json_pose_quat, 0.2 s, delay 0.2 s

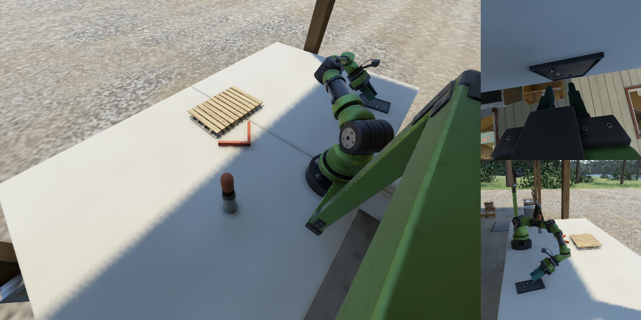R 53 -549 805, -84 -8 -54, 10 -99 0, 30. Camera 29 445 1297, 40 -44 -80, -74 -67 0
{"arm": {"position": [0.053, -0.549, 0.805], "rotation": [0.023, 0.876, 0.046, -0.480], "gripper": 0.030}}

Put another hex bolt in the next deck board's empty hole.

{"arm": {"position": [0.054, -0.549, 0.807], "rotation": [0.025, 0.859, 0.045, -0.510]}}
